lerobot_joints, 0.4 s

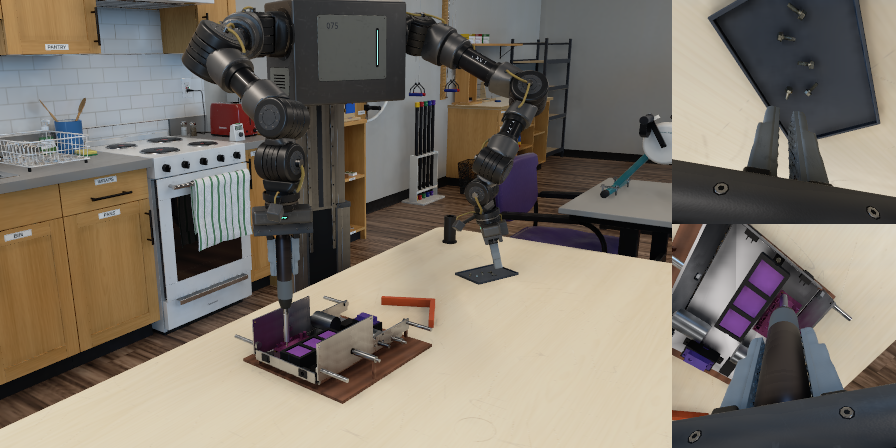R joints 85 39 -121 66 -57 10 -39, 577 -433 204, 0 0 -100, -34 -94 0, 30. L joints 65 26 -128 90 -48 -35 -152, 418 284 41, 15 19 -97, -80 61 -1, 10. Torso joints 928. Base. Camera 1646 -928 602, -84 48 -26, 50 87 -2
{"right_j1.pos": 84.7, "right_j2.pos": 39.1, "right_j3.pos": -120.8, "right_j4.pos": 66.0, "right_j5.pos": -57.2, "right_j6.pos": 9.6, "right_j7.pos": -39.3, "right_grip.pos": 27, "left_j1.pos": 65.1, "left_j2.pos": 25.9, "left_j3.pos": -127.8, "left_j4.pos": 90.5, "left_j5.pos": -47.5, "left_j6.pos": -35.3, "left_j7.pos": -151.8, "left_grip.pos": 9, "t1.pos": 928.1, "forward.pos": 0.0, "left.pos": 0.0, "turn_left.pos": 0.0}

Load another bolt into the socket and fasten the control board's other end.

{"right_j1.pos": 84.3, "right_j2.pos": 39.0, "right_j3.pos": -120.8, "right_j4.pos": 65.8, "right_j5.pos": -56.9, "right_j6.pos": 9.5, "right_j7.pos": -39.3, "right_grip.pos": 0, "left_j1.pos": 65.1, "left_j2.pos": 25.9, "left_j3.pos": -127.9, "left_j4.pos": 90.6, "left_j5.pos": -47.5, "left_j6.pos": -35.4, "left_j7.pos": -151.8, "left_grip.pos": 9, "t1.pos": 928.2, "forward.pos": 0.0, "left.pos": 0.0, "turn_left.pos": 0.0}
